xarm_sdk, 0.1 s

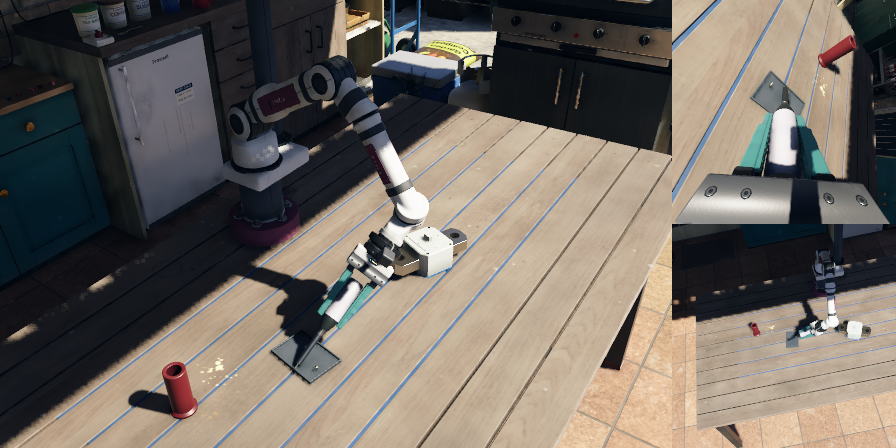R 379 -219 65, -26 -68 -68, -82 -21 53, 32. Camera 943 -900 860, -52 65 -56, 80 60 -4
arm.set_servo_cartesian([379.1, -219.5, 65.4, 142.1, -30.5, -54.2])
arm.set_gripper_position(342)

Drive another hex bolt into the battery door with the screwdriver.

arm.set_servo_cartesian([378.4, -221.5, 65.8, 142.1, -30.4, -54.4])
arm.set_gripper_position(0)
